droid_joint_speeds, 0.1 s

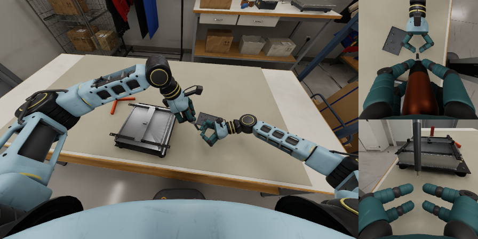R joints 31 59 -61 99 131 -49 -2, 409 -103 75, 0 91 -42, 100 0 -1, 14, tips 19 -15 109, 19 15 109, -19 15 109, -19 -15 109. L joints 76 28 -74 108 89 -78 77, 409 -41 223, -3 -43 -90, -100 1 2, 11, tips 19 14 130, 19 -13 130, -19 -4 129, -19 5 129. Torso joints 682. Base. Head 0 55. Camera 126 -1 611, 57 0 -82, 0 -100 0

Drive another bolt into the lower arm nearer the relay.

[0.00, 0.00, 0.00, 0.00, 0.00, 0.00, 0.00, 0.91, 0.000, 0.030, 0.001, 0.000, -0.031, 0.001, 0.000, -0.037, 0.001, 0.000, 0.031, 0.001, 0.00, 0.00, 0.00, 0.00, 0.00, 0.00, 0.00, 1.00, 0.000, 0.000, 0.000, 0.000, 0.000, 0.000, 0.000, 0.000, 0.000, 0.000, 0.000, 0.000, 0.000, 0.000, 0.000, 0.00, 0.00, 0.00]
